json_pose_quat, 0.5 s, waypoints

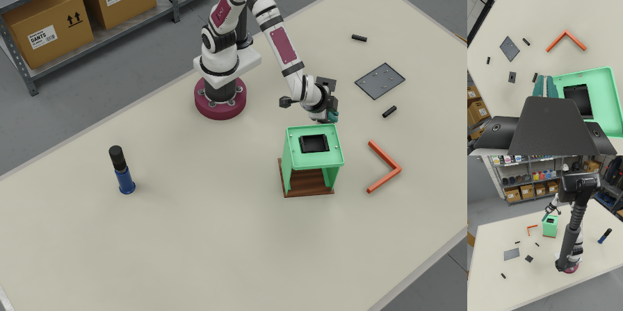R 381 101 993, 5 55 -83, 63 -67 -40, 6. Camera 899 -643 2135, -43 33 -84, 61 79 0
{"arm": {"position": [0.381, 0.101, 0.993], "rotation": [0.263, -0.905, -0.312, -0.119], "gripper": 0.006}}

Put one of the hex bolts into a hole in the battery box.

{"arm": {"position": [0.408, 0.031, 0.961], "rotation": [0.161, -0.850, -0.456, -0.209], "gripper": 0.000}}
